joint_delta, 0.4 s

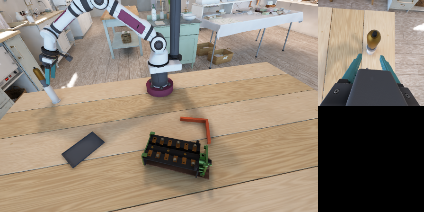R joints 92 44 77 -10 38 -9, -21 -596 152, -2 -45 -89, -100 4 0, 55. Camera 762 -117 539, -74 10 -66, 17 98 -4

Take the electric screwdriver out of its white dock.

R501597337483577470500
